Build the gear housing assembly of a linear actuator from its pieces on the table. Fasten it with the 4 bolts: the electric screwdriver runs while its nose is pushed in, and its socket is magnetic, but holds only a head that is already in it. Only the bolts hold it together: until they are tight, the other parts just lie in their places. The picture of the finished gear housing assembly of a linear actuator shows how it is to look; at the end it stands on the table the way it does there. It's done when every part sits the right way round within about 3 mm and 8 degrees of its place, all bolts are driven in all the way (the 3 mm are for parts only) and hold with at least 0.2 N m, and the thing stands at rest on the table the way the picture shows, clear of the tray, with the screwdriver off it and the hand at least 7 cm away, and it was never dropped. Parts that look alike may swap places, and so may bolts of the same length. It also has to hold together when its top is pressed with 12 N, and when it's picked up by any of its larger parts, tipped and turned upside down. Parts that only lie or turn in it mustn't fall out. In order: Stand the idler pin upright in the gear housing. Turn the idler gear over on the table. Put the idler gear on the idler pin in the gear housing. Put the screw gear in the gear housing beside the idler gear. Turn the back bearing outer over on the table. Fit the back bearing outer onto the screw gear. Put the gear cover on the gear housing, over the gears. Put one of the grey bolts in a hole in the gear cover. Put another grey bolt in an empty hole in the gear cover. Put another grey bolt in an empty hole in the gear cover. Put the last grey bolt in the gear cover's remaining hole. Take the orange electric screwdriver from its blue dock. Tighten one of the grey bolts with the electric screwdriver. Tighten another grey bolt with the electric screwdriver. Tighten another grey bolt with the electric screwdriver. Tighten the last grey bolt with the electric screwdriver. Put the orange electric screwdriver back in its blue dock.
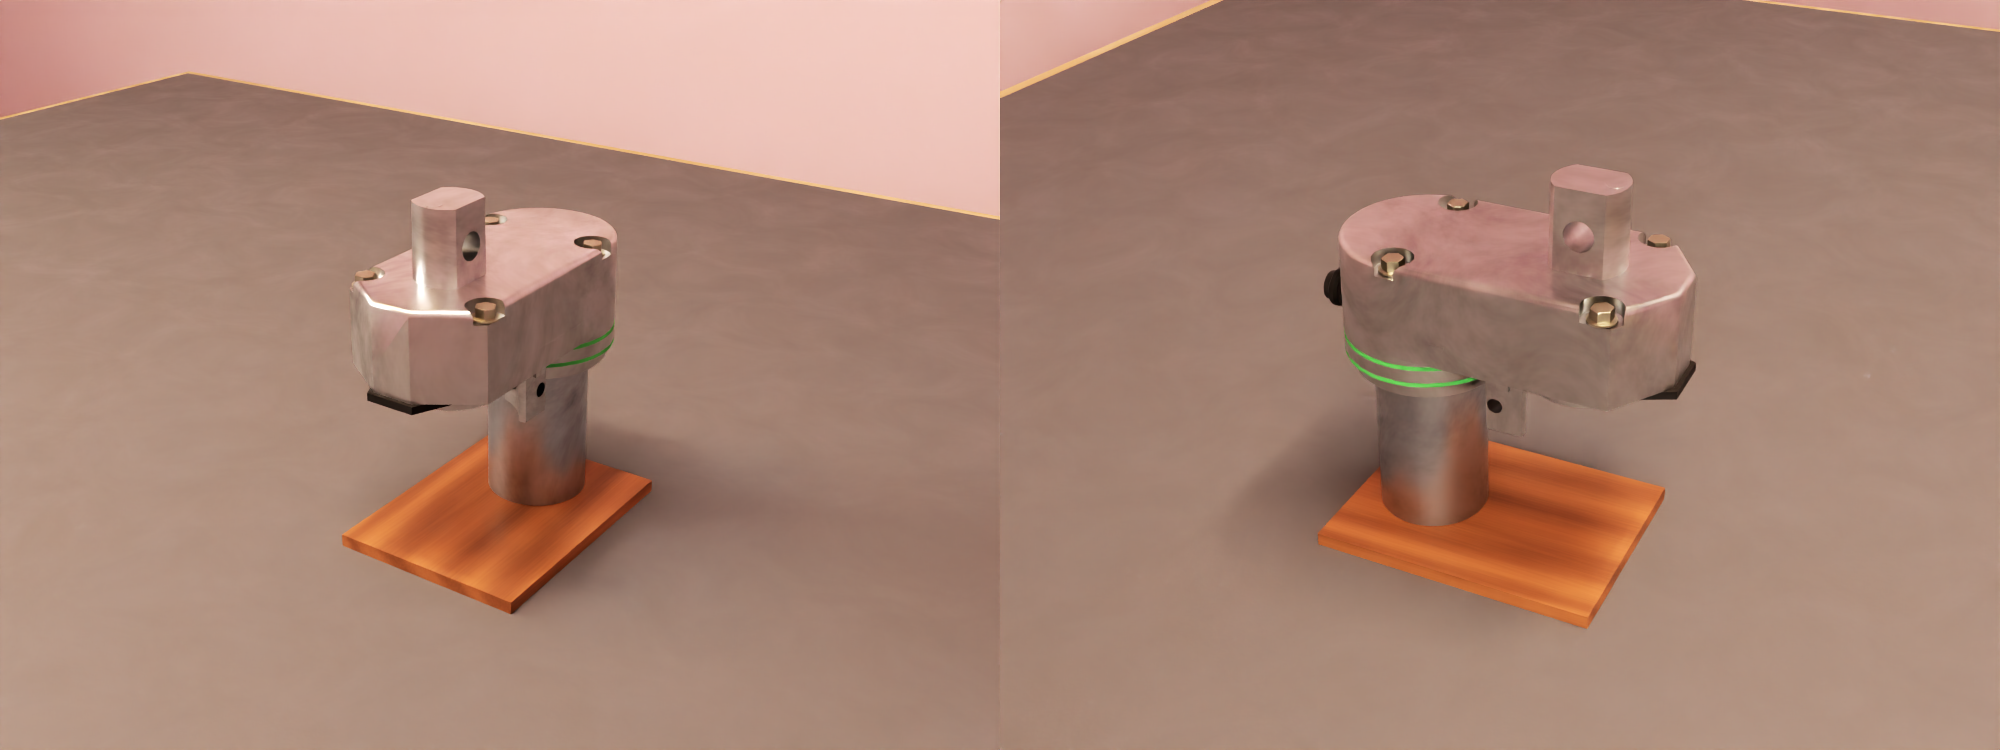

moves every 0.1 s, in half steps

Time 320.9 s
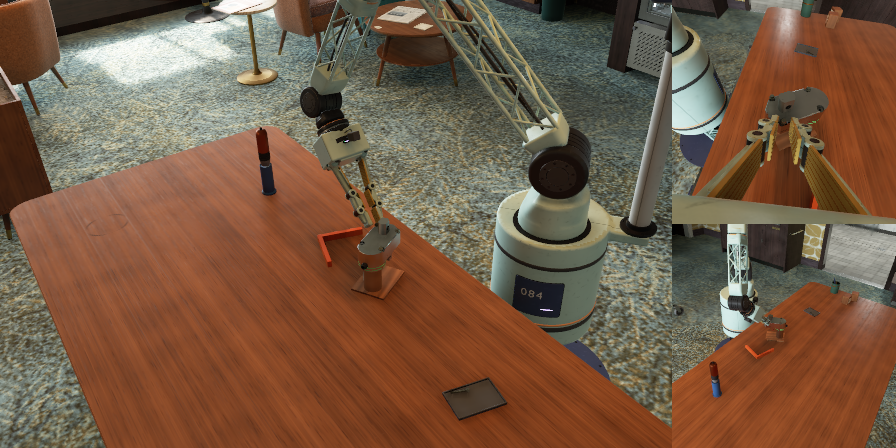C535 R505758619535572440414499449022e530595651

hold
hold
hold
hold
hold
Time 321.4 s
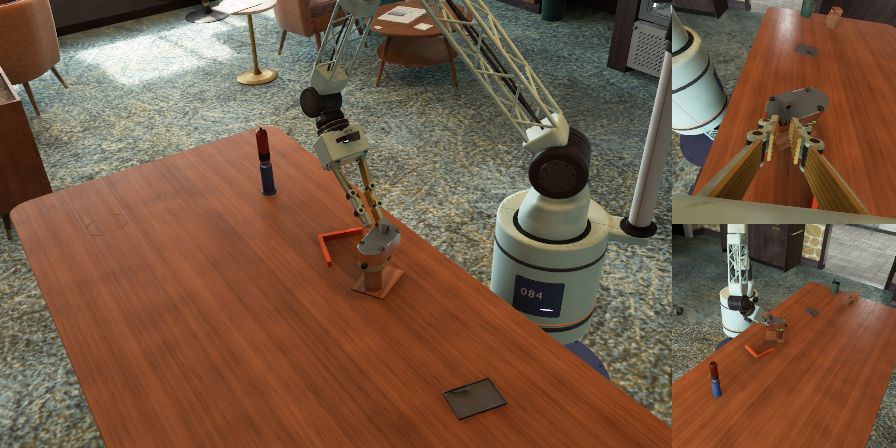C535 R505758619535572440414499449022e530595651

hold
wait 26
R501494502
R501488502
R502474499
R502464496502500499505
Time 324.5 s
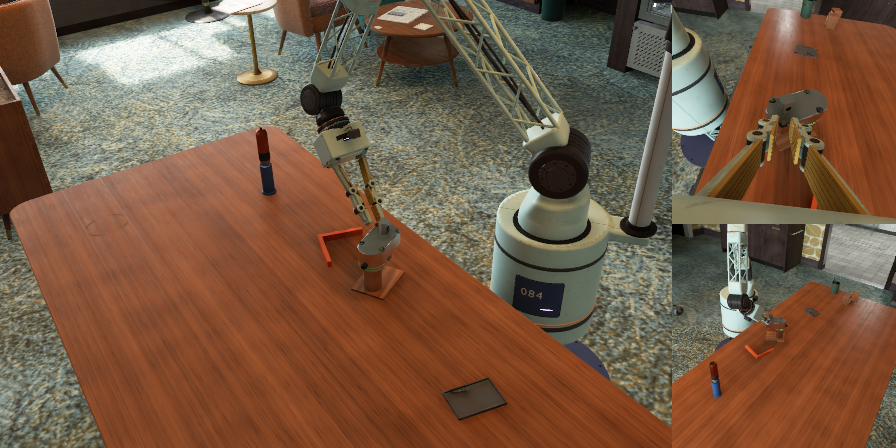C535 R505756619535572440414499449022e532593650

R506452488506496501500
R508448477511494505500
R513446459516490508500
R514448448521486512504
R507450438525482514500
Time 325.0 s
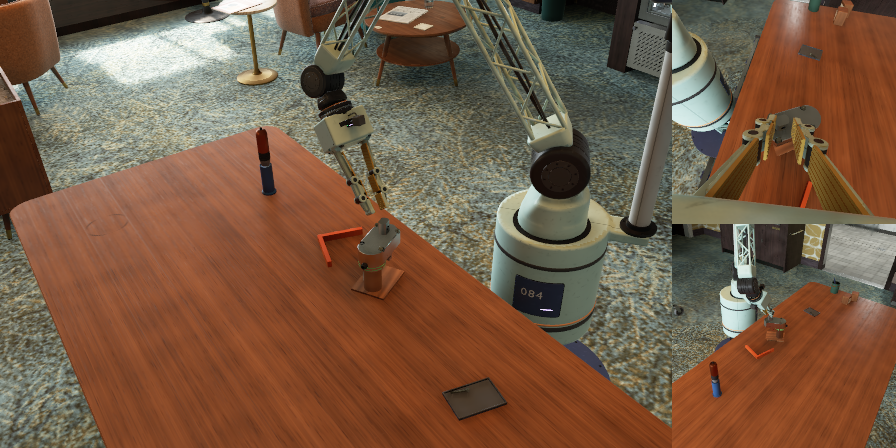C535 R507743612534580451418501443030e548581636

R501452436526482516503
R491458433524482517500
R483462431523482518500
R476466429520484518503
R477470426518484519500
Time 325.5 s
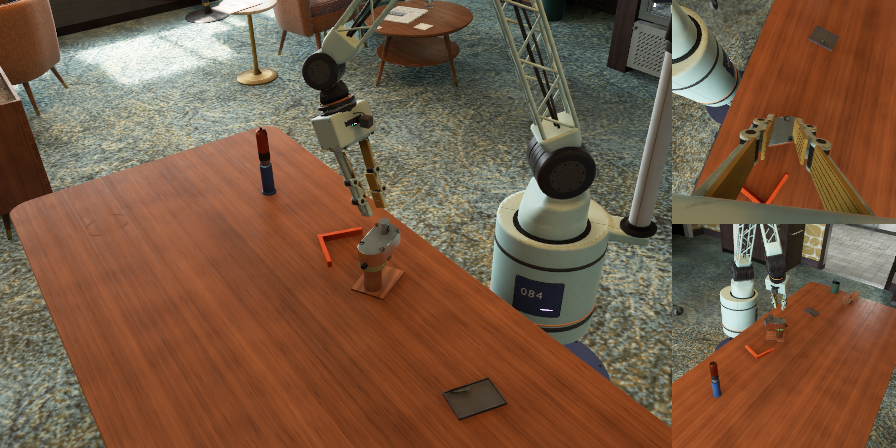C535 R504732594527593477428504431035e567572616

R480474423518486519504
R486478422516486518500
R487480420514486520500
R492484420514484520503
R500488417514486520500
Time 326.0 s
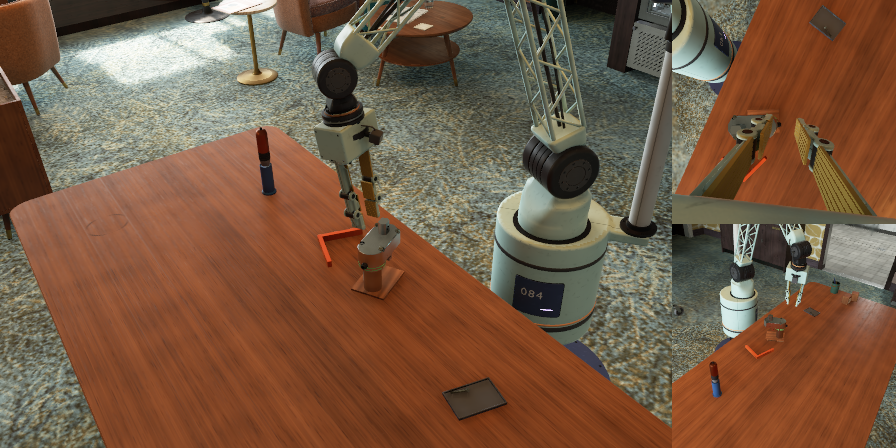C535 R500726574513599497438506422042e577569604

R504492416513486518503
R511492419511486519500
R515498418511486519500
R521502419511486519503
R525506418510484520500
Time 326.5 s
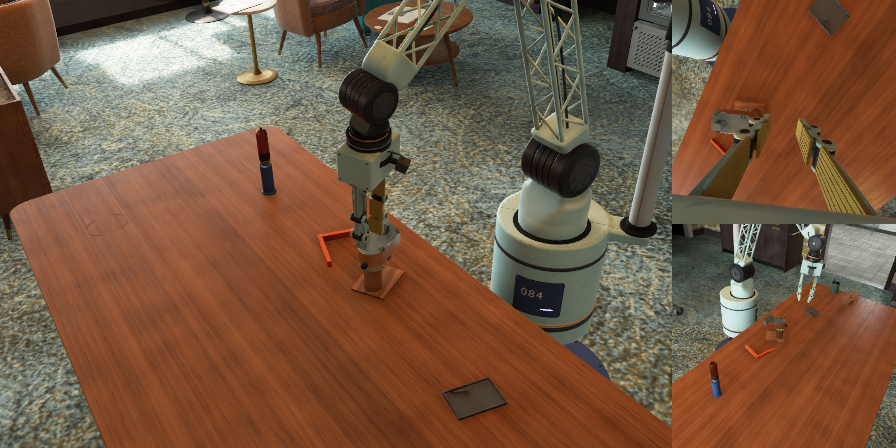C535 R503724552496599512447508416048e584568593

R529508420508484519503
R534512424508484519500
R535516426510486520500
R540520429510486520500
R544524431508484519500
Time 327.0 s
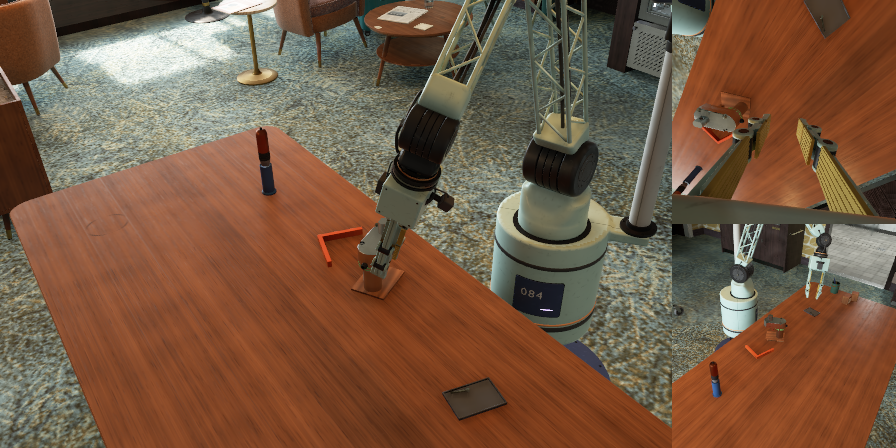C535 R512728532475595521457509410051e590569581

R546528433508484519500
R550530435508484521500
R551536437508482521500
R550542440508482521500
R553546443509482523500
